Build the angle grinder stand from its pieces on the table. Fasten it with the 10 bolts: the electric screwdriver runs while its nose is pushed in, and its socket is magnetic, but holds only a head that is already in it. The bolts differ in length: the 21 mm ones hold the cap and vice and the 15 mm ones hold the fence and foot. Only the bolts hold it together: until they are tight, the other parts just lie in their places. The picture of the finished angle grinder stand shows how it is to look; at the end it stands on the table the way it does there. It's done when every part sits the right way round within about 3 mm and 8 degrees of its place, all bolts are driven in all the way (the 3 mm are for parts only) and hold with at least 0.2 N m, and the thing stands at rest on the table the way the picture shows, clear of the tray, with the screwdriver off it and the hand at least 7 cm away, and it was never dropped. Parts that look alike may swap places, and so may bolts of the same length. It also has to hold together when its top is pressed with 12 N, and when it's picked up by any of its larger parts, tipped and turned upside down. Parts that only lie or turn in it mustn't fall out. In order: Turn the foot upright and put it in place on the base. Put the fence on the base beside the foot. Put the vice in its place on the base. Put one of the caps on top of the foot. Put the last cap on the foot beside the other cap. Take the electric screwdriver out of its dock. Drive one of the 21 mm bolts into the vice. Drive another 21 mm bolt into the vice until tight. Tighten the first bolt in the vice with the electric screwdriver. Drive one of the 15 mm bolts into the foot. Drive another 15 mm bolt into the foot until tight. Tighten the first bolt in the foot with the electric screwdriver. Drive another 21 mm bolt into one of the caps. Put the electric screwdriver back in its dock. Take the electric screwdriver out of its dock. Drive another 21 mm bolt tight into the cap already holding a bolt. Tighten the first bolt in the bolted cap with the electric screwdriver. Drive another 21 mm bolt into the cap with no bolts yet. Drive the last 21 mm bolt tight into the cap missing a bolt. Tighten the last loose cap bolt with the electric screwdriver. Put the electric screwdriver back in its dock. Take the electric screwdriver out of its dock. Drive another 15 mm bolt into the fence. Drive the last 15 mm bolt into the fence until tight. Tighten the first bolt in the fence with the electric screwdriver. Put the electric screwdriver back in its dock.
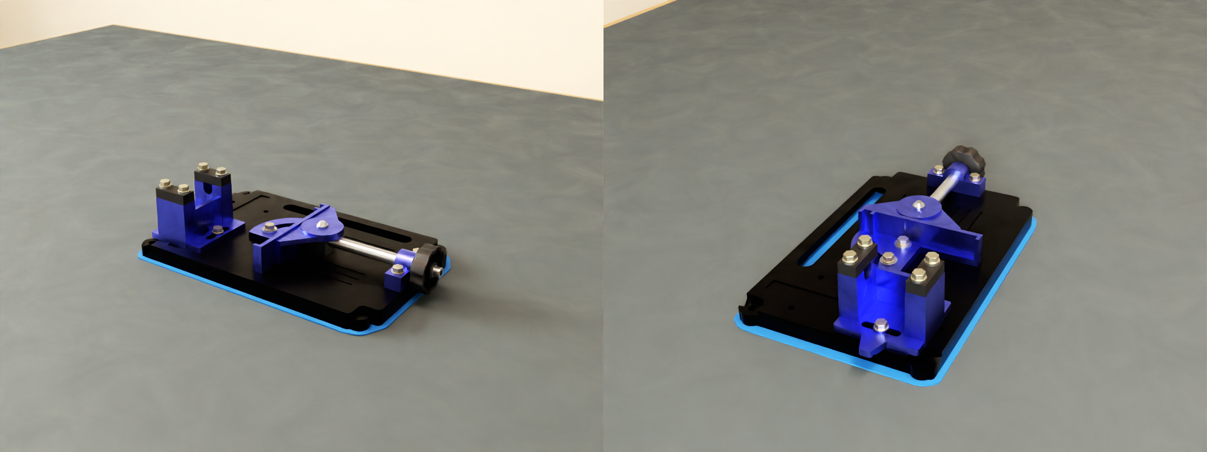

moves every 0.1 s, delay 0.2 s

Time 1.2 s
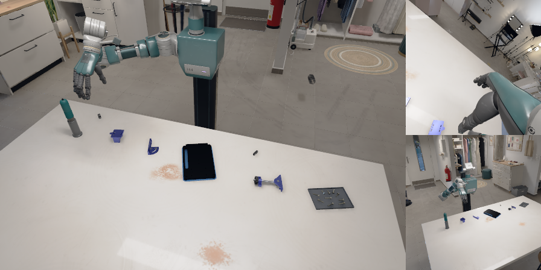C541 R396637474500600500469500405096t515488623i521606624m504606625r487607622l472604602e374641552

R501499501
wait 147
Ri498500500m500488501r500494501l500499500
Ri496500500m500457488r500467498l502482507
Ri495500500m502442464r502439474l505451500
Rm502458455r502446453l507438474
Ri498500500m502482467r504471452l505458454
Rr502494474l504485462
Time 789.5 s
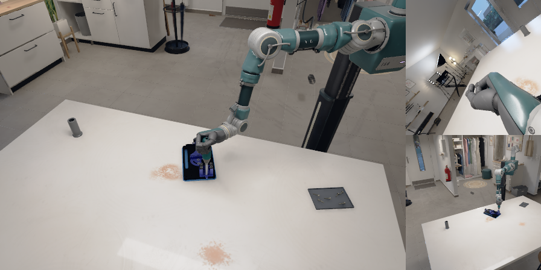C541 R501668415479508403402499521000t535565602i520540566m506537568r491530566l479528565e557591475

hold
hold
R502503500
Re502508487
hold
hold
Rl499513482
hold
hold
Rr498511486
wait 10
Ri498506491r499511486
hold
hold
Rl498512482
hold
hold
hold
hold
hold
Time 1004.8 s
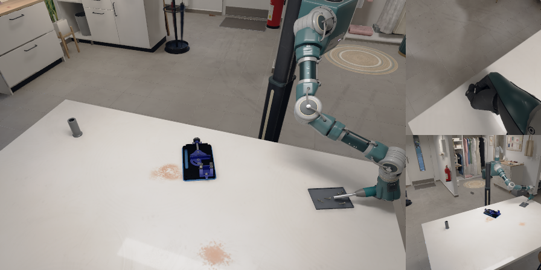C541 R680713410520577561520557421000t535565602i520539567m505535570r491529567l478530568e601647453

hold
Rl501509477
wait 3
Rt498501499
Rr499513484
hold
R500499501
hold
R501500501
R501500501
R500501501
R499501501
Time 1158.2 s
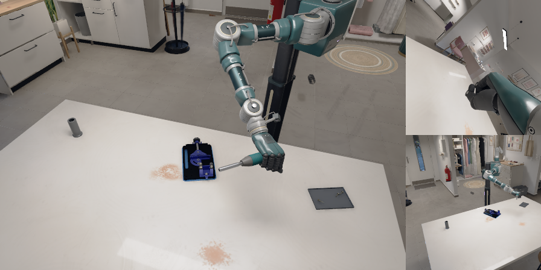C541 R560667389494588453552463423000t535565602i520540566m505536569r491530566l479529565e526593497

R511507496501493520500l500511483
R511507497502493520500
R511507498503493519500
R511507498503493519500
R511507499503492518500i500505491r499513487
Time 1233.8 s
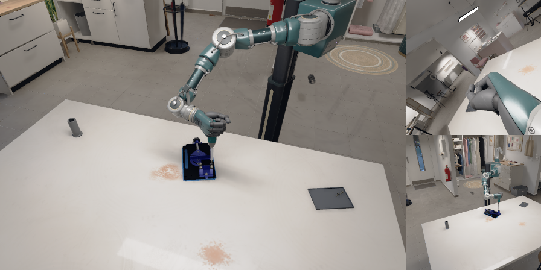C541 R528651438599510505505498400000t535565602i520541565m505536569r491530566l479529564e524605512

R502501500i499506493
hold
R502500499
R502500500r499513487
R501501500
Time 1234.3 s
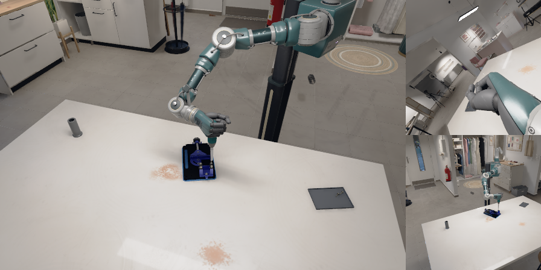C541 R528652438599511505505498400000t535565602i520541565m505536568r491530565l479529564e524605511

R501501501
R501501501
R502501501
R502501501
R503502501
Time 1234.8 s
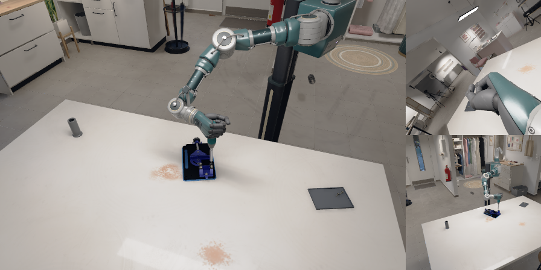C541 R528653438599511505505498400000t535565602i520541565m505536568r491530565l479529564e525607511

R502502500e502511497
R502502500
R502502500
R502502501e501509498
hold
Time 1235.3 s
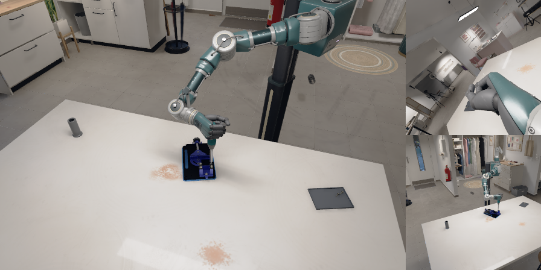C541 R528655438599511505505498400000t535565602i520541565m505536568r491530565l479529564e525609511

R502499501
R502500500
hold
hold
R502500500
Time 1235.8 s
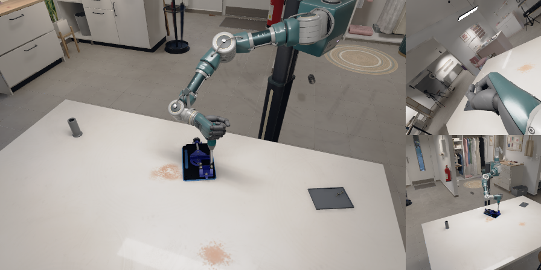C541 R528656438599511505505498400000t535565602i520541565m505536568r491530565l479529564e525611512

R502501500
hold
R502498500
hold
hold
hold
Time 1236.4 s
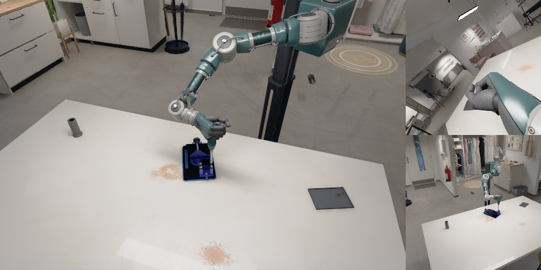C541 R528656438599512505505498400000t535565602i520541565m505536568r491530565l479529564e525611512

hold
Rl500510483
R502499500
Rr498513488
hold
R502500501i499506492
hold
R502499500l499510483
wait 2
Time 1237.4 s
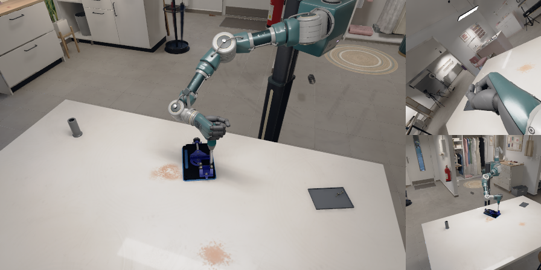C541 R528656438599511505505498400000t535565602i520541565m505536568r491531566l479529564e525611512

hold
hold
Rr499513487
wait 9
R501497501i499506493
R501495501
R501494501
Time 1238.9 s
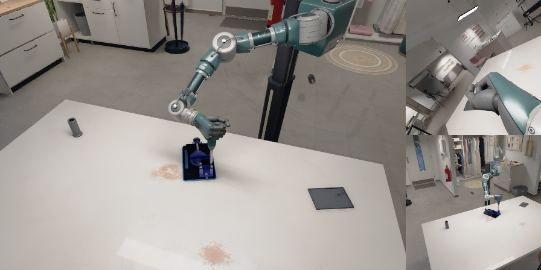C541 R528656438599511505505498400000t535565602i520541565m505536568r491531566l479529564e525611512

R502494501
Rr498512487
hold
R503501500
R503502500
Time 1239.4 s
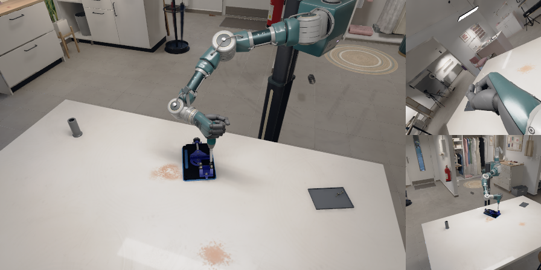C541 R528654439599511505505498400000t535565602i520541565m505536568r491530566l479529564e525609512

hold
R502500500
R502500500
hold
R502500501
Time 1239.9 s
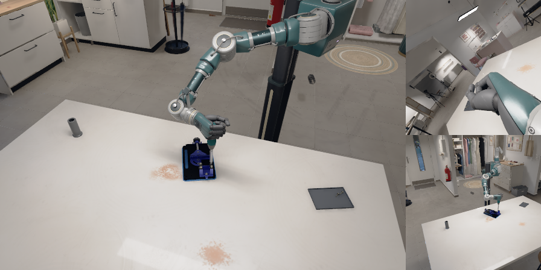C541 R528655438599511505505498400000t535565602i520541565m505536568r491530566l479529564e525610512

R502500501
R502500501
R502500500
R502500500
R502500500
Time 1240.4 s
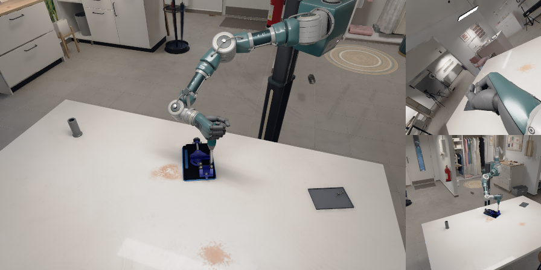C541 R528656438599511505505498400000t535565602i520541565m505536568r491530566l479529564e525611512

R501501501
hold
R502499500
hold
hold
hold
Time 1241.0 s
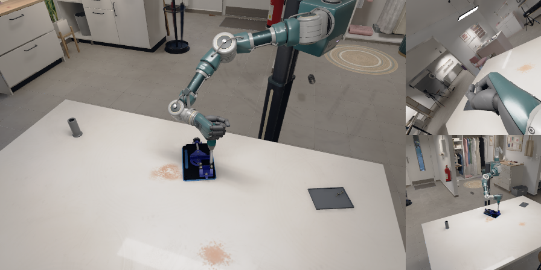C541 R528656438599511505505498400000t535565602i520541565m505536568r491530566l479529564e525611512

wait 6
R501500501500500500500r499513487
R502501501
R502502500
R502503500
R502503500500500499500
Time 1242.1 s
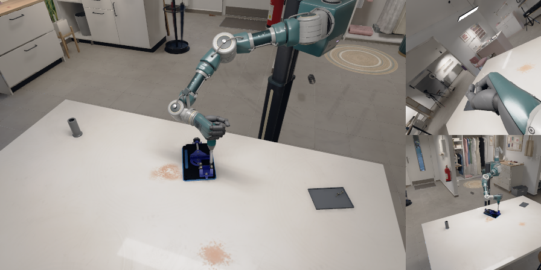C541 R528656439599511505505497400000t535565602i520541565m506536568r491531566l479529564e526611512

R502503500
R502503500
hold
R502503500e503514498
R502503501501500498500
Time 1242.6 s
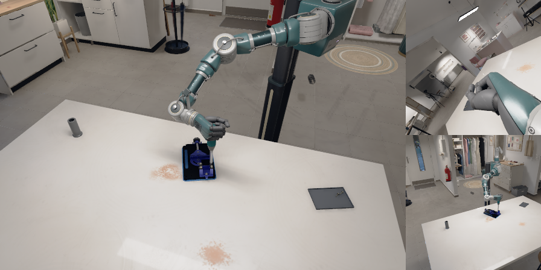C541 R528657439599511505505497400000t535565602i521541565m506536568r491531566l479529564e526612511

R502503501l500510483
hold
R502503500
hold
Rl499510483
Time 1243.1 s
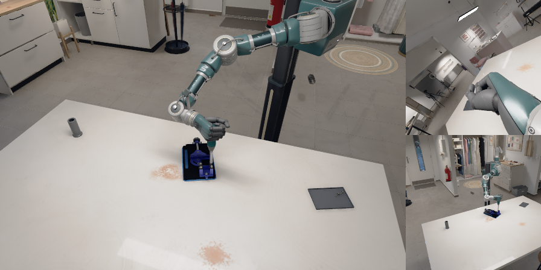C541 R528657438599511505505497400000t535565602i521541565m506536568r491531566l480529564e526614512

R503503500
hold
Rr498512487
R502503501
hold
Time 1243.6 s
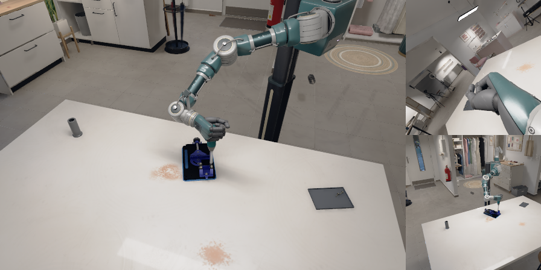C541 R528657438599511505505498400000t535565602i521541565m506536568r491531566l480529564e526614511

hold
hold
hold
hold
hold
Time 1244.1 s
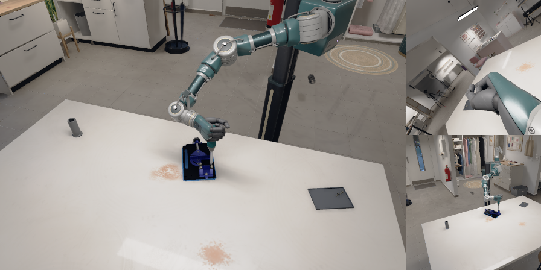C541 R528658438599511505505498400000t535565602i520541565m506536568r491530566l479529564e526614511

hold
hold
R503502500500500498500m499506487
hold
hold
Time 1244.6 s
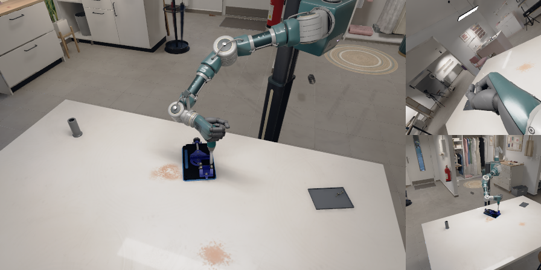C541 R528658438599511505505498400000t535565602i520541565m506536568r491530566l479529564e526615511

Rl499510483
R502502501
hold
hold
hold
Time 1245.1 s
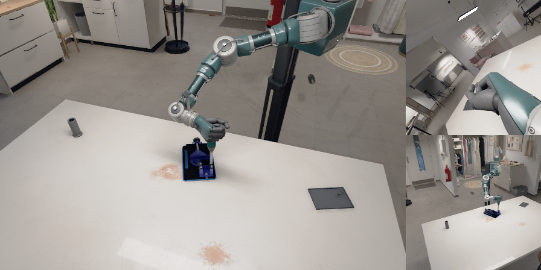C541 R528658438599510505505497400000t535565602i520541565m505536568r491530566l479529564e527615511

hold
R503502500
Ri499507493
hold
Rr498513487
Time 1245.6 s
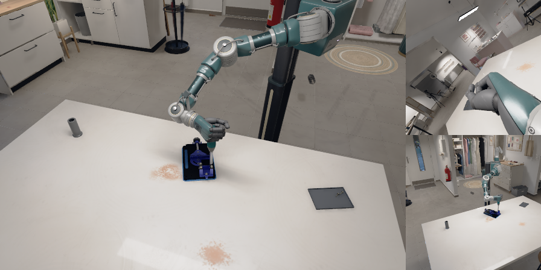C541 R528658438599510506506497400000t535565602i520540564m505536568r491530565l479529564e527615511

hold
Rl499510484
hold
Rm500507488
Re501504493
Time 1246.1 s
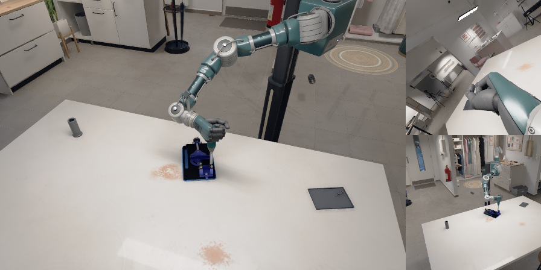C541 R528658438599511505505497400000t535565602i520541565m505536568r491530565l479529564e527615511

hold
Rr499513488
hold
hold
hold
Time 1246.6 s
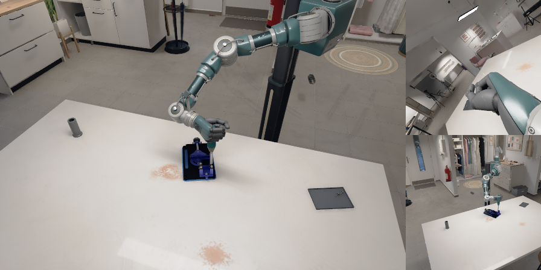C541 R528658438599511505505497400000t535565602i520541565m505536568r491530566l479529564e526614510

R503500501500500499500
R503495500500500500500
R503490500501500501500
R502487500r498513487l500510484
R502485500
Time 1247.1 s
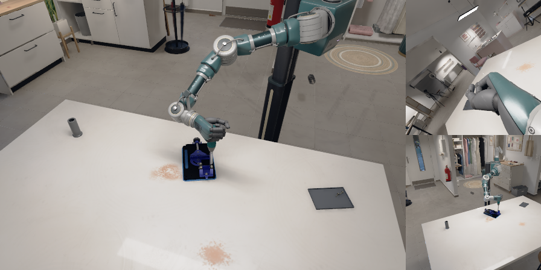C541 R528657438599512505506498400000t535565602i520541565m505536568r491531566l479529564e526612511

R503488500
R503492498
R502494494
R502496491l499510484
R503499490
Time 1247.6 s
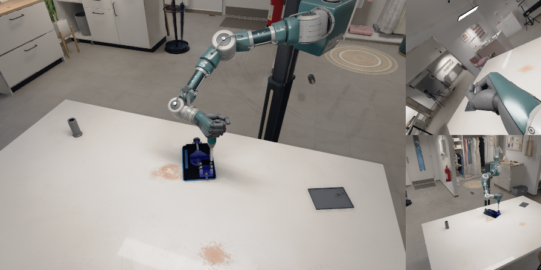C541 R528652438599511505505498400000t535565602i520541565m505536569r491531566l479529564e525609512

R503501492
R503502495
R503502498
R502502500
R502501500
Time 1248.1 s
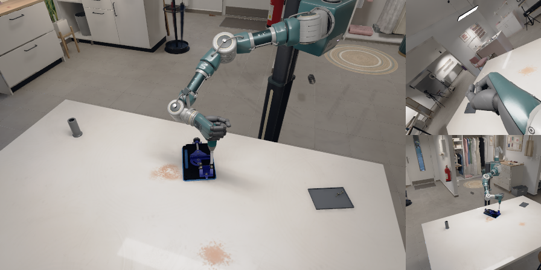C541 R528653434599511505506498400000t535565602i520541565m505536569r491531566l479529565e526610509

hold
hold
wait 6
R502499500499500501500
R502500500
R502501500
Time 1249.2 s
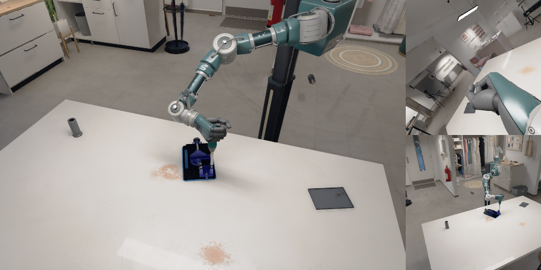C541 R528654434599511505505498400000t535565602i520541565m505536569r491531566l479529565e526611509

R502502500
hold
R503501500
R503501501l499510483
R502502501
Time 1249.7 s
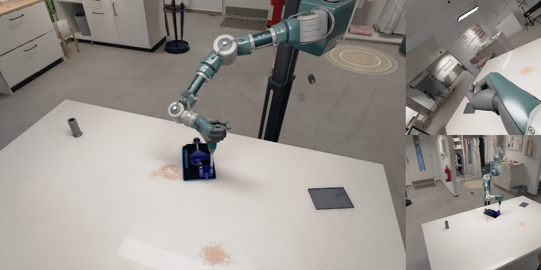C541 R528655433599511505505498400000t535565602i520541565m505536569r491531566l479529565e526612508

R502501501
R502501500
R502501500
R502501500e502510497
R502502500
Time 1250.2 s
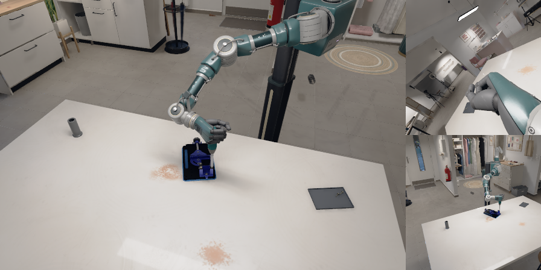C541 R528656433599511505505498400000t535565602i520541565m505536569r491531566l479529564e527613508

R502498501m500506487l500510483e501501494
hold
Ri500506493
hold
hold
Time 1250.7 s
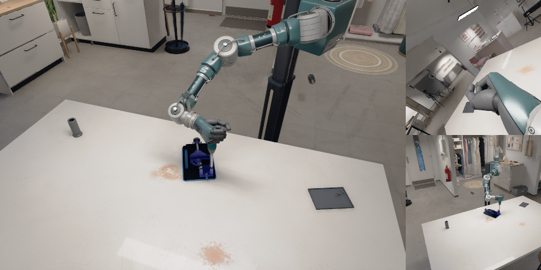C541 R528656433599511505506498400000t535565602i520541565m506536568r491531566l479529564e527613508

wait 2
Rl499510483
R502500500
R502501500
R502503500500500500500
R502504500
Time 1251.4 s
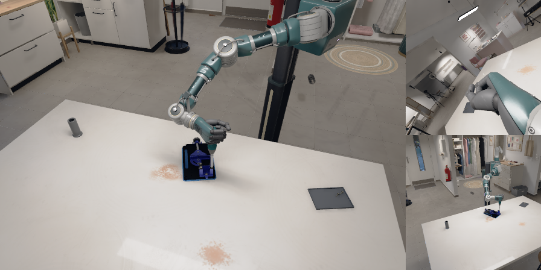C541 R528656433599511505506497400000t535565602i521541565m506536568r491530566l479529564e527613507

hold
R502502500500500499500
hold
hold
R504502500
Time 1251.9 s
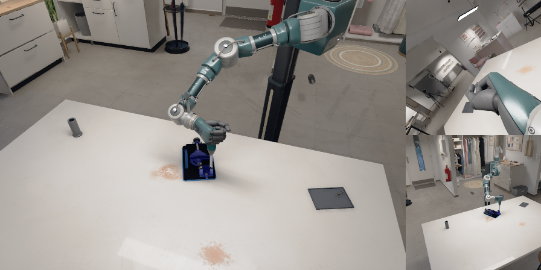C541 R528657433599511505505497400000t535565602i521541565m506536568r491530566l479529564e527614507

hold
hold
R502500501500500498500
R502500501
R503501501l499510484
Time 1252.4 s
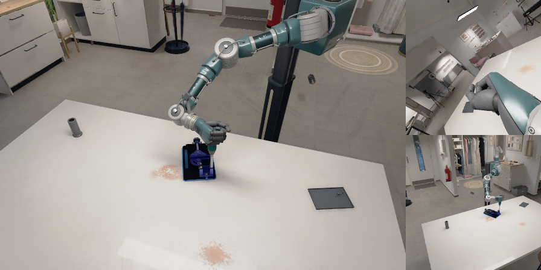C541 R528658433599511505505498400000t535565602i521541565m506536568r491530566l480529564e527615507

R503502501
hold
Ri499507493
R503502500
hold
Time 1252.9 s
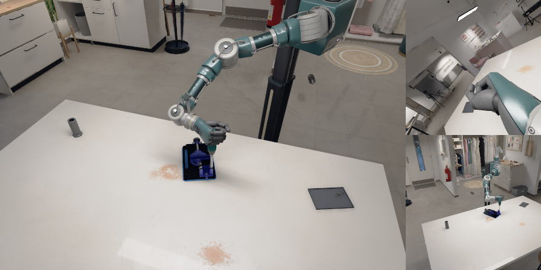C541 R528658433599511505505498400000t535565602i521541565m506536568r491530566l479529564e527615506

Rm499507488
hold
R502502501
R502502500r499513487
hold
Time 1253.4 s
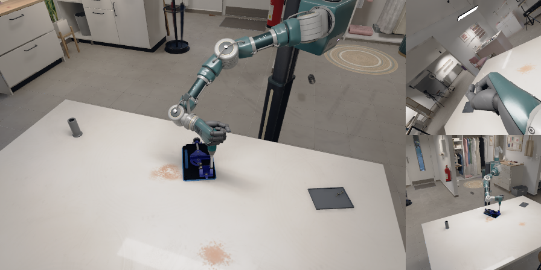C541 R528658433599511505506498400000t535565602i521541565m505536569r491530566l479529564e528615506

hold
hold
hold
hold
hold
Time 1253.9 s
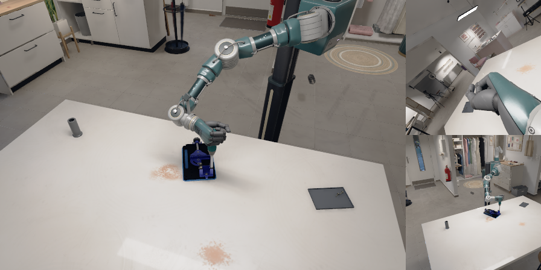C541 R528658433599511505505498400000t535565602i521541565m505536569r491530566l479529564e528615506

hold
hold
hold
hold
Rr498512487
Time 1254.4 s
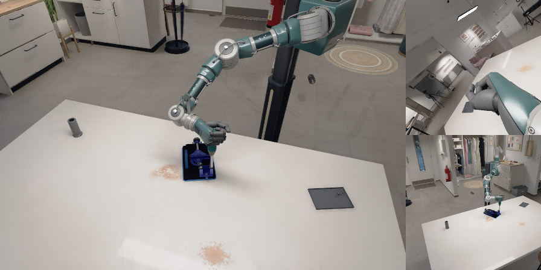C541 R528658433599511505505498400000t535565602i521541565m505536569r491530566l479529564e528615506

hold
Rl500511484
hold
hold
hold
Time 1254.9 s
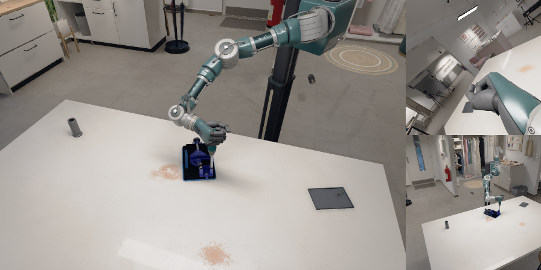C541 R528658433599511505505498400000t535565602i521541565m505536569r491530566l480529564e528615506

Rm500506487l499510484
hold
hold
hold
hold
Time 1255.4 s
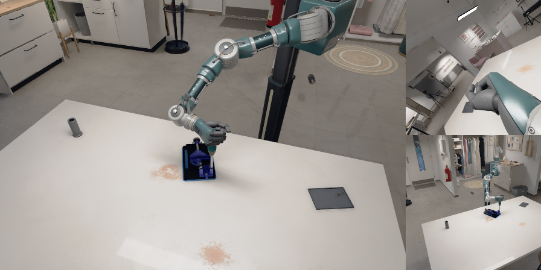C541 R528658433599511505505498400000t535565602i521541565m506536568r491530566l479529565e528615506

Ri498506492
hold
Rl499510484
hold
hold
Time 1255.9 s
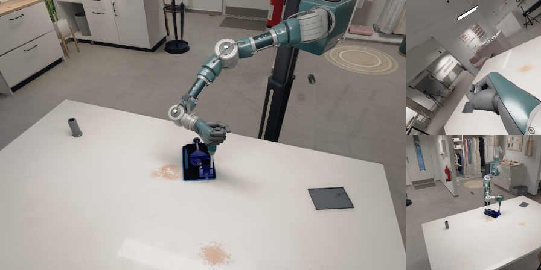C541 R528658433599511505505498400000t535565602i520541565m506536568r491530566l479529565e528615506

hold
hold
Rr498513487
hold
hold
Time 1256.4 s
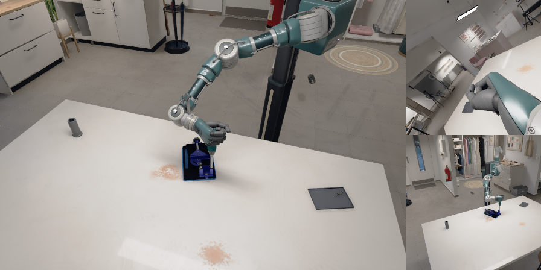C541 R528658433599511505505498400000t535565602i520541565m506536568r491530566l479529564e527615506

hold
hold
hold
hold
hold
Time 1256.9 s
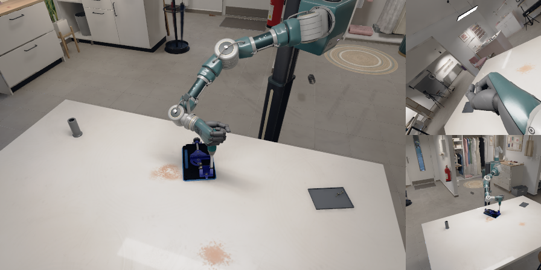C541 R528658433599511505505498400000t535565602i520541565m505536568r491530566l479529564e527615506

hold
Rr499513487
hold
hold
hold
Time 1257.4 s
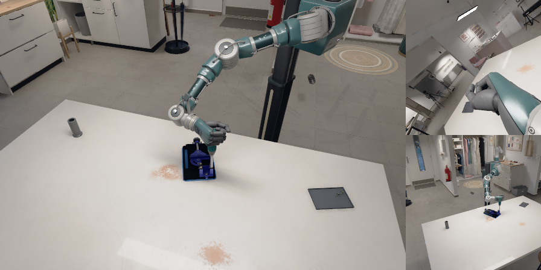C541 R528658433599511505505498400000t535565602i520541565m506536568r491530566l479529564e527615506

hold
hold
Ri499506493
hold
hold
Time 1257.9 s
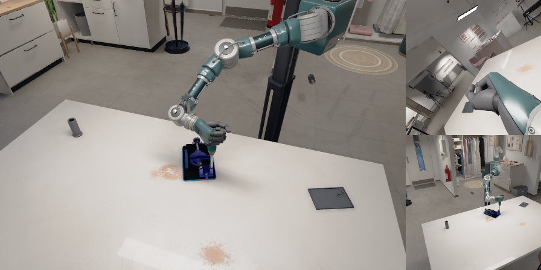C541 R528658433599511505505498400000t535565602i520541565m506536568r491530566l479529564e528615506

hold
hold
hold
Rr498513487
hold
